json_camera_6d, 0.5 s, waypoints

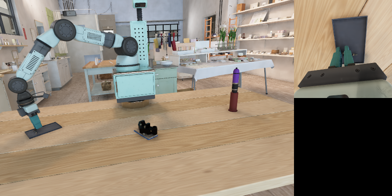R -555 139 897, 15 90 40, 78 15 -61, 13. Camera 392, -6 -95 -29
{"arm": {"position": [-0.555, 0.139, 0.897], "rotation": [0.612, -0.407, 0.678, 0.777, 0.145, -0.613], "gripper": 0.013}}

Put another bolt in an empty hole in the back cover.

{"arm": {"position": [-0.553, 0.147, 0.901], "rotation": [0.611, -0.408, 0.678, 0.777, 0.145, -0.613], "gripper": 0.013}}
